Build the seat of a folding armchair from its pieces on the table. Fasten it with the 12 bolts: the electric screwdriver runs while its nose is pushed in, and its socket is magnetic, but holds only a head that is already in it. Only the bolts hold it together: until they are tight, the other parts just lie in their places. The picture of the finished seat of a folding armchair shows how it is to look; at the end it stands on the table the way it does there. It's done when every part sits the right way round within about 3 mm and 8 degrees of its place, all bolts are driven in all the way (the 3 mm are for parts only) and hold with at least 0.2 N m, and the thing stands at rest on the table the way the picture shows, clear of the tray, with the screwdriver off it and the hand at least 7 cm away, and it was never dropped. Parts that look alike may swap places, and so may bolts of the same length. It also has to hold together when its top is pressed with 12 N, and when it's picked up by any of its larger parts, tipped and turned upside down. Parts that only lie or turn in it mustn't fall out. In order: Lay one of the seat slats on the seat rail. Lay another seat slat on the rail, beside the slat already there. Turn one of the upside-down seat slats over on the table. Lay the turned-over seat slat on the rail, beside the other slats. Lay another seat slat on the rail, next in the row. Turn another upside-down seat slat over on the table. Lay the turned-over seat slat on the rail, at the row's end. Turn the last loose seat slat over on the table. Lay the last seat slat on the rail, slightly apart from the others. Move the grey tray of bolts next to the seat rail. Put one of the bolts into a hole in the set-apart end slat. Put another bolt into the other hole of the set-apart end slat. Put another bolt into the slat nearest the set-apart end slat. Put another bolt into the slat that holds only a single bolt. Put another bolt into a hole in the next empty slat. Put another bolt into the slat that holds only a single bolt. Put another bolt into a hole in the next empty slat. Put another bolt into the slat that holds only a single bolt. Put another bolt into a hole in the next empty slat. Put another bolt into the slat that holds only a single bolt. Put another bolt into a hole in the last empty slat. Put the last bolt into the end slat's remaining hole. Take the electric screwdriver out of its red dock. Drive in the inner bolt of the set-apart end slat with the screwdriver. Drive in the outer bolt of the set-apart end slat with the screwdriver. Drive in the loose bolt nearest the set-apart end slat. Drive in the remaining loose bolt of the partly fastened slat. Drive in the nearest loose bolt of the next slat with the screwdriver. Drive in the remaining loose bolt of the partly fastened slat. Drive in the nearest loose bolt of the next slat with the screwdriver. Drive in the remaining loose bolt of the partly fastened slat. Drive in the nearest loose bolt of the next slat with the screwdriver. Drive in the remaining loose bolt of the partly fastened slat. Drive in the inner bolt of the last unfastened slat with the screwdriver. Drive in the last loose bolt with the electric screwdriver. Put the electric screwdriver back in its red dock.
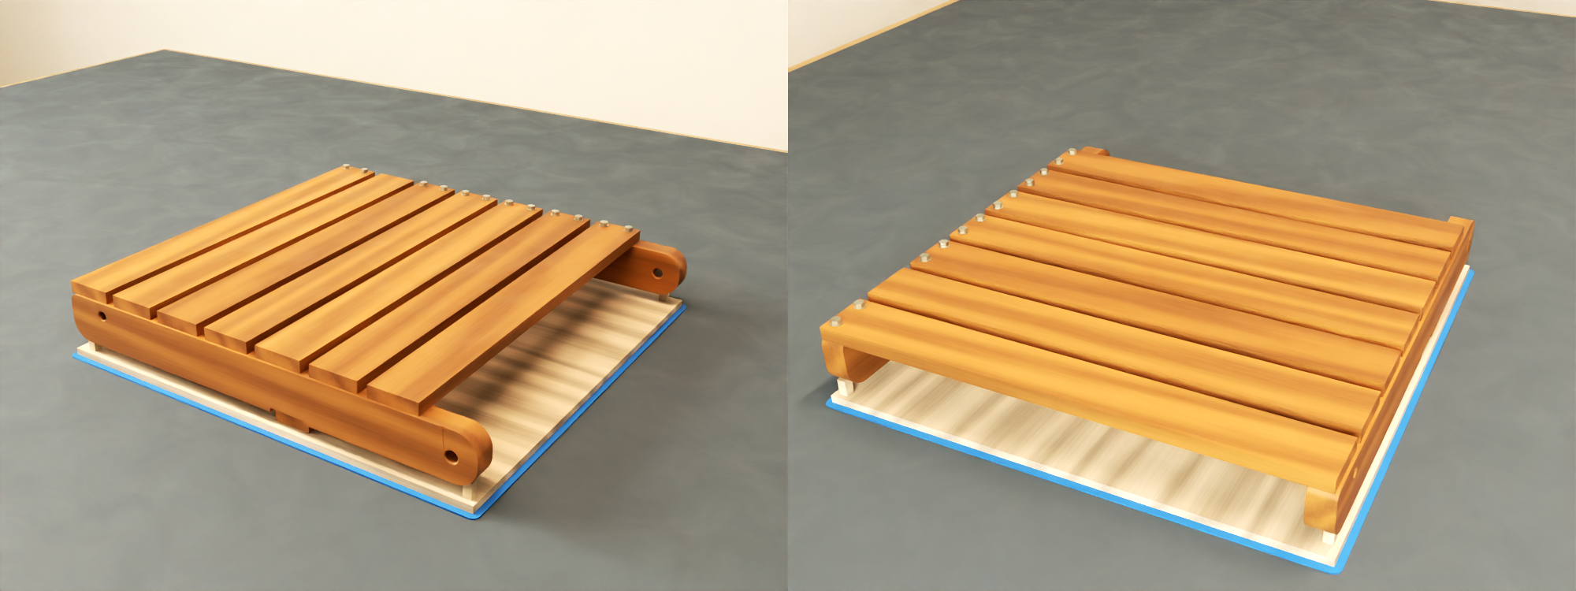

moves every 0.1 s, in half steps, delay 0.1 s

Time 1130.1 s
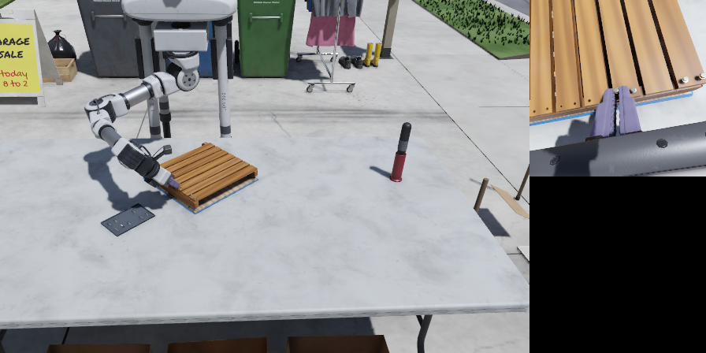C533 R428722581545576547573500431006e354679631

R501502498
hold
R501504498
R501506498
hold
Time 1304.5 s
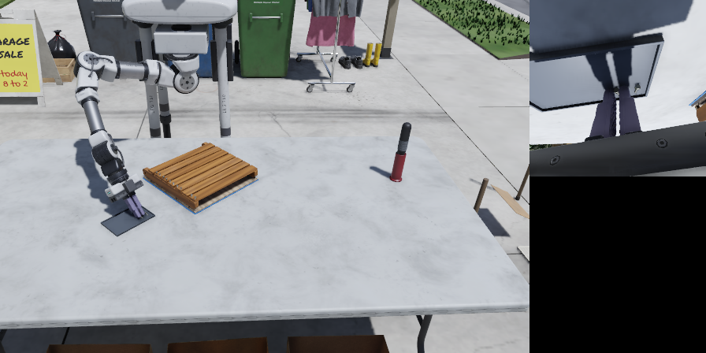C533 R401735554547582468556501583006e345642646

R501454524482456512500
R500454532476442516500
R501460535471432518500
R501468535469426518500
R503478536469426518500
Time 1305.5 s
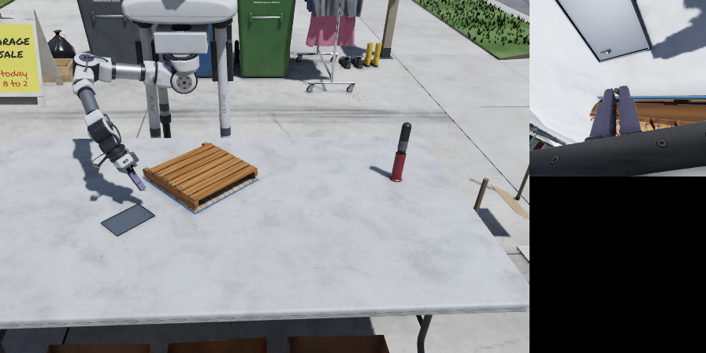C533 R402719571552584483449546572006e337649661

R499490539467428508500
R502492538465426505500
R503494536464426503500
R499496534464426503500
R497498533465426501500
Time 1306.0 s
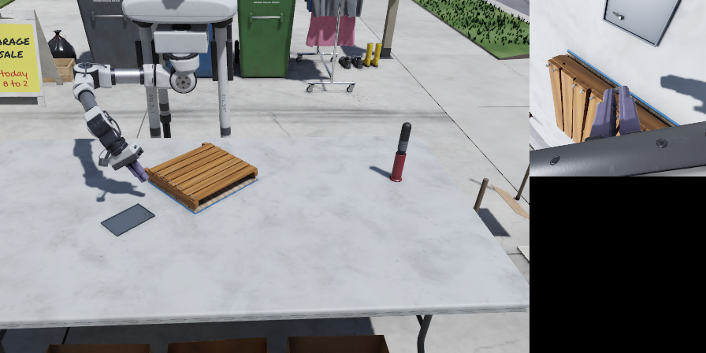C533 R402717581555583493417556507006e333660668

R498500536464428498500
R500500537463428496500
R500500537461428495500
R500502537462428493500
R502502538463428491500
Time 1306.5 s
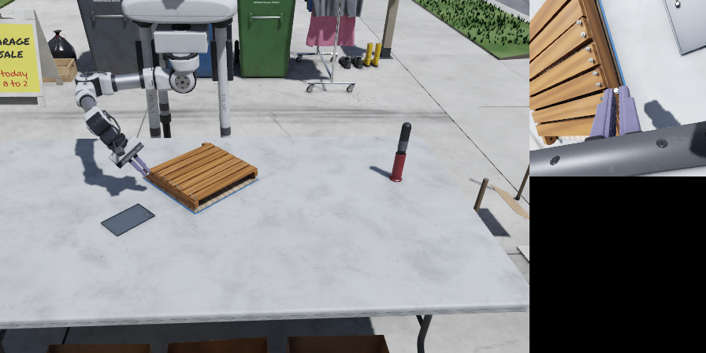C533 R401717591558582503438546436006e332671672

R502502538463428491500
R502504538461428489500
R500506537462430487500
R500510532464438488500
R501514529468446489500
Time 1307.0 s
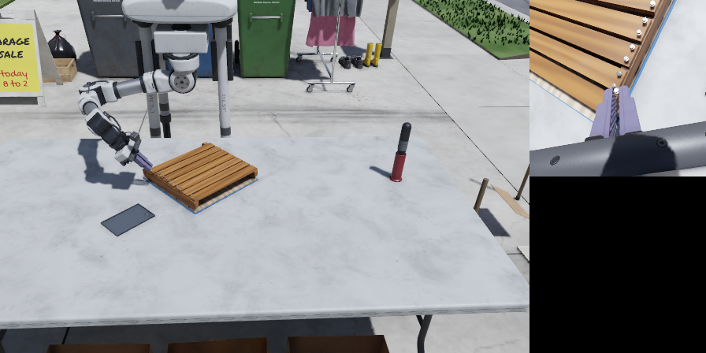C533 R402718602560578514504515401006e334685677

R501514520478462491500
R502510512489478495500
R500506504496490498500
hold
hold
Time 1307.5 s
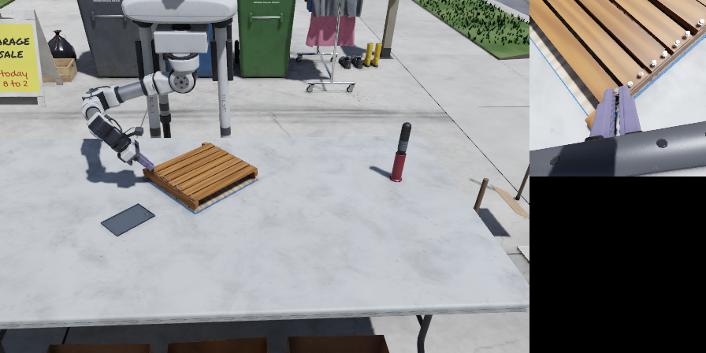C533 R402720605560578518529500404006e334689678

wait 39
R500502500
R502504501
R502506501
R500508500
R500508500
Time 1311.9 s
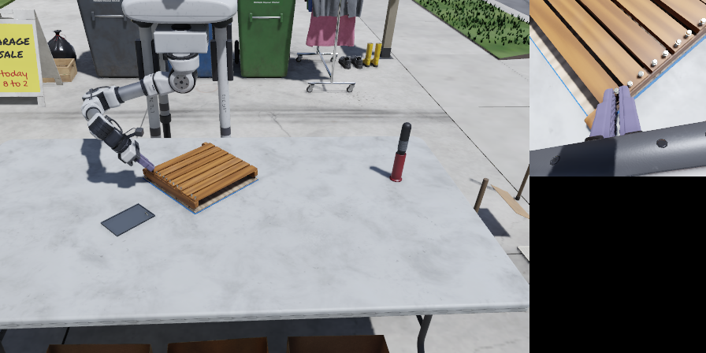C533 R402721606560578518529500404006e334689678

R500506500
R500508500
hold
hold
hold
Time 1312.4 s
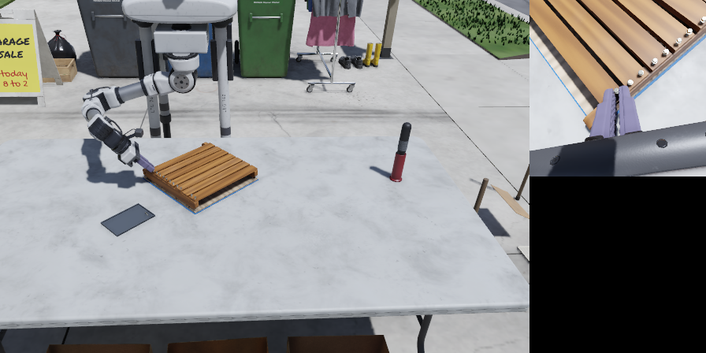C533 R402722605561577518529500404006e335690678

R500508500499500502500
hold
hold
hold
hold
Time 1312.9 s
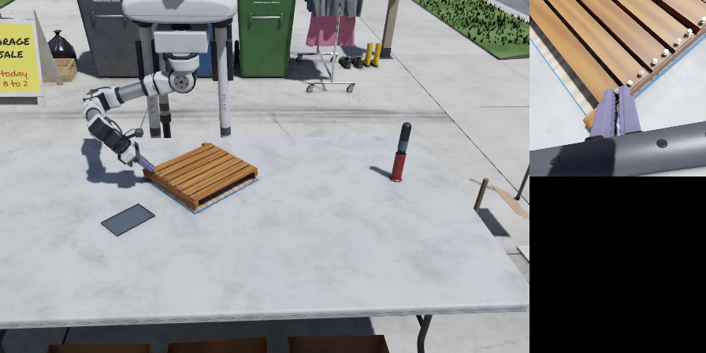C533 R402722605561577518529500404006e335690679

hold
hold
hold
hold
hold
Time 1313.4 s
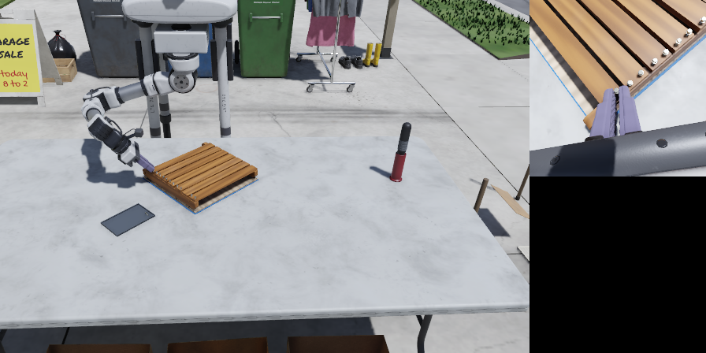C533 R402722605561577518529500404006e335690679

hold
hold
hold
hold
hold
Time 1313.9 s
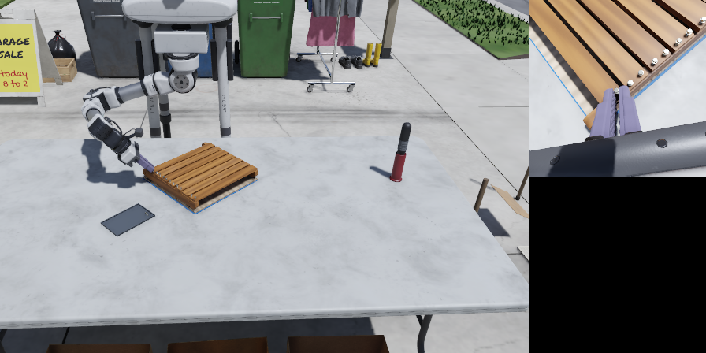C533 R402722605561577518529500404006e335690679

hold
hold
hold
hold
hold
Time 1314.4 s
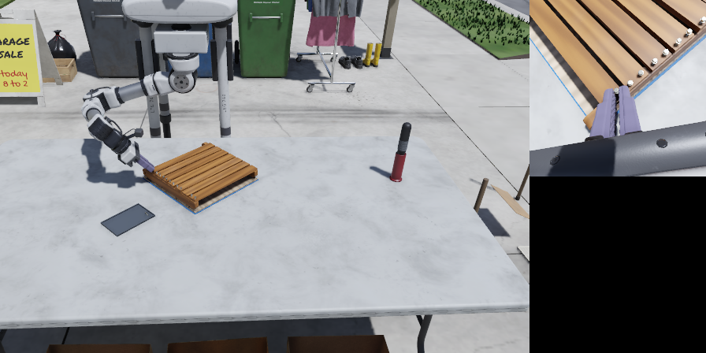C533 R402722605561577518529500404006e335690679

hold
hold
hold
hold
hold
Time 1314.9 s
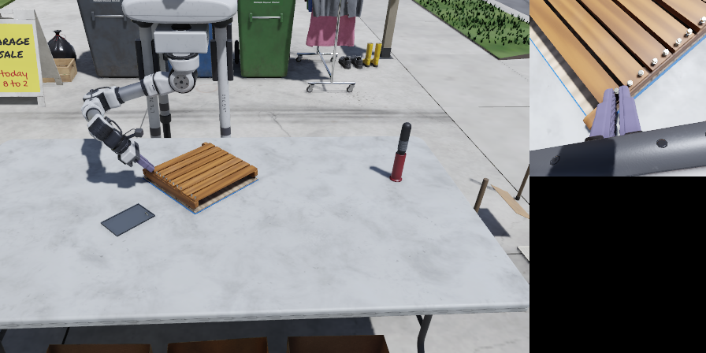C533 R402722605561577518529500404006e335690679

hold
hold
hold
hold
hold
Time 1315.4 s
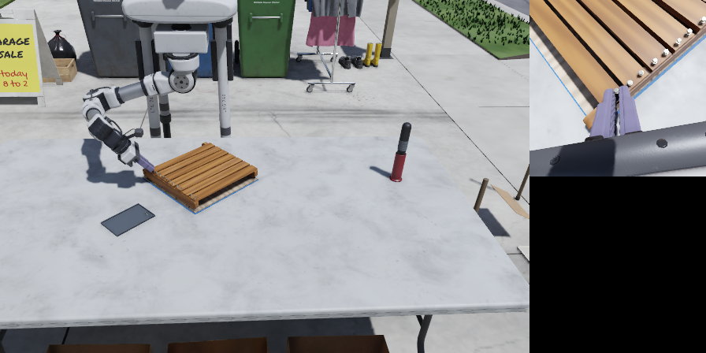C533 R402722605561577518529500404006e335690679

hold
hold
hold
hold
hold
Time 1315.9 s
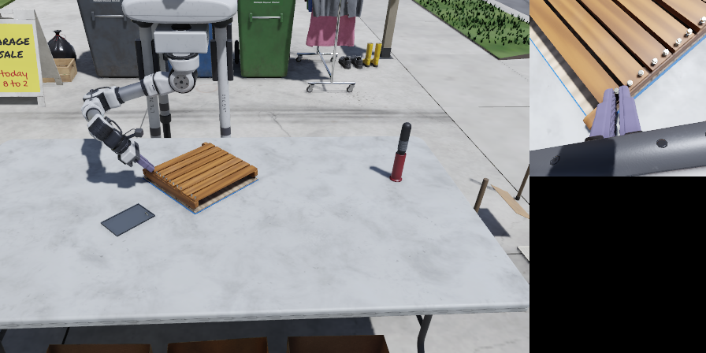C533 R402722605561577518529500404006e335690679

hold
hold
hold
hold
hold
hold
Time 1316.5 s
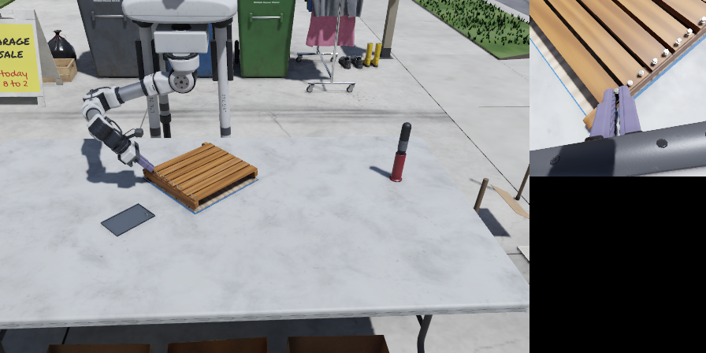C533 R402722605561577518529500404006e335690679

hold
hold
hold
R500506500
R498502499
R500500500
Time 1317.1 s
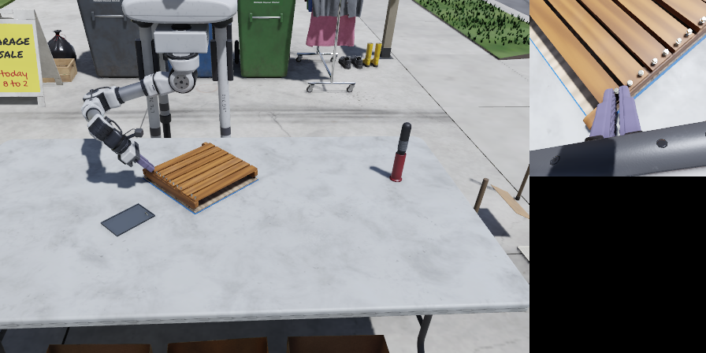C533 R402722605561577518529500404006e335690678

R499502502
R501502503
R500502504
R499502502
R497504501
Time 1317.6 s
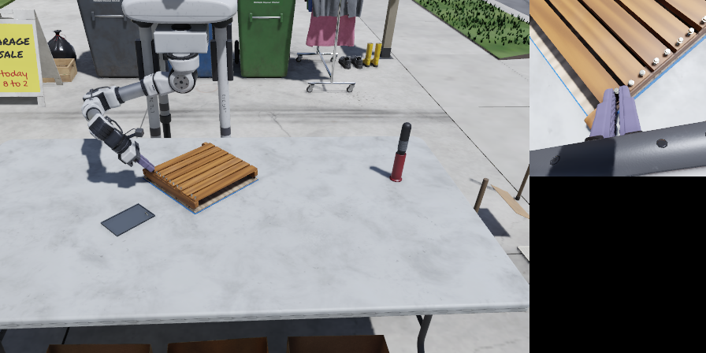C533 R402722606561577518529500404006e335690679

R497506501
hold
hold
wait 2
R497500501500500500514
R497500501500500500505
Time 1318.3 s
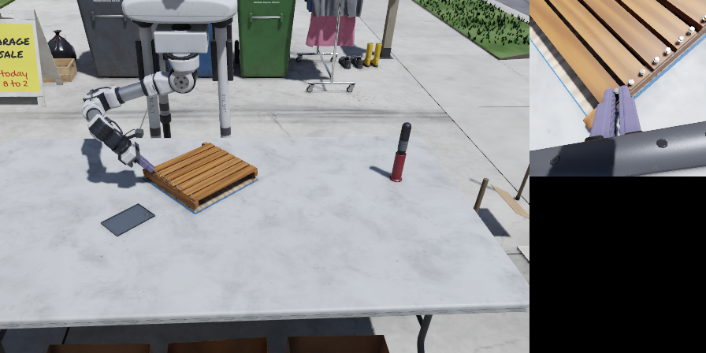C533 R402723606561577518528500404006e335691679

hold
hold
R500500500
hold
hold
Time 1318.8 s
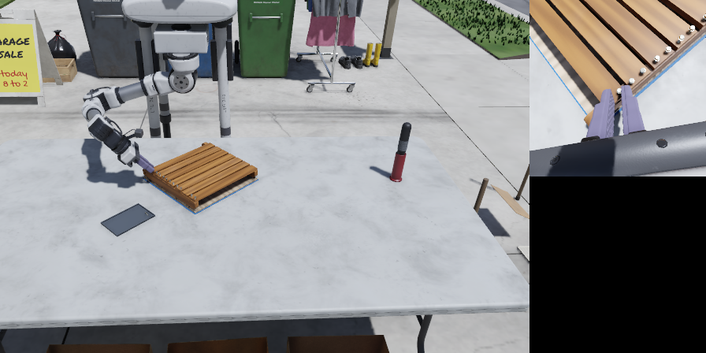C533 R402723606561577518528500404011e335691680

hold
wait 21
R501498498504506502500
R501492492509514504503
R502488484517528507500
R505486476526544511500
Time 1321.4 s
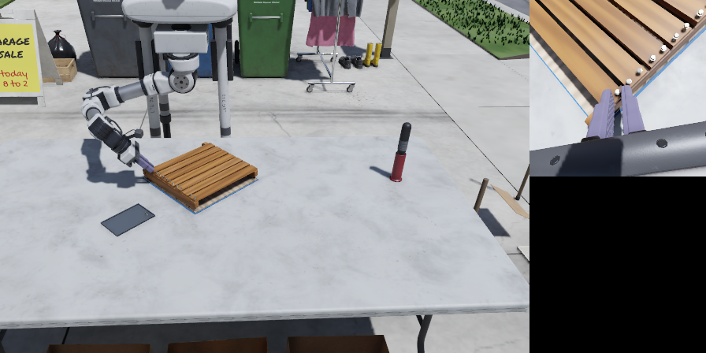C533 R402721605561578517521505402011e334689679

R505486472533558514500
R504490469537568515496
R503492467538572513500
R503494467539572511500
R503496467537572509506
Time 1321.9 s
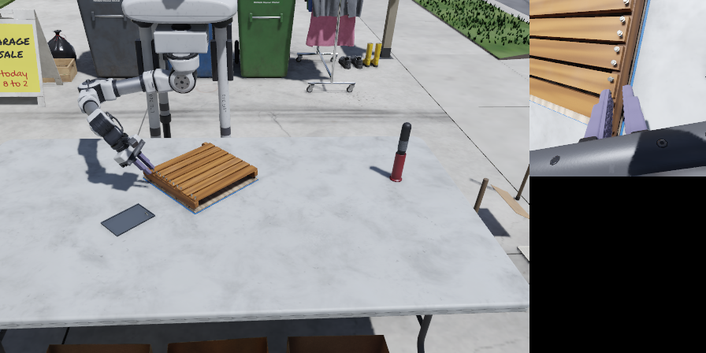C533 R403718596558581507457538418010e332676674

R502500464538574507500
R502500464537574504500
R501500466537574504500
R501500466536574502500
R501502466535576499500
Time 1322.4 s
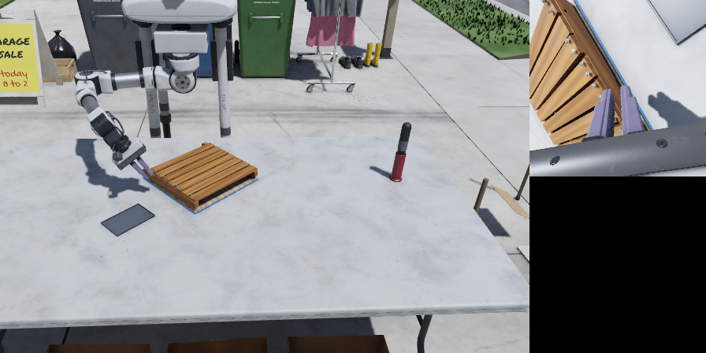C533 R403718587556583498420553472010e332668671

R501502466535576499500
R499502465536574497500
R499504465535574495500
R501506466533576494500
R503504467533576492500
